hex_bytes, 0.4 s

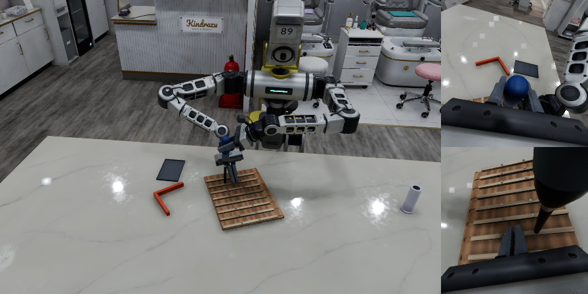R 62 908 1085, 25 72 -65, -93 0 -36, 5. L 8 732 1074, -85 52 10, 11 0 99, 34. Base. Camera 940, 0 57 82, 100 0 0

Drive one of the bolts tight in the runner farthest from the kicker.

800800800800800800EFB7EF8057E3800800800FF5800800800
